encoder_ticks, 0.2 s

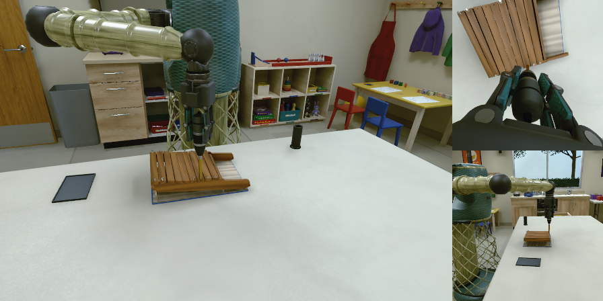R joints 91 30 85 99 91 86 90, 743 -11 211, 0 0 -100, 36 93 0, 35. Torso joints 679. Base. Camera 1463 4 517, -89 8 -45, 8 100 2
3088,2384,3021,3175,3082,3028,3076,35,679,0,0,2048

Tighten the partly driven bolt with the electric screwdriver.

3093,2385,3023,3176,3086,3032,3075,25,679,0,0,2048
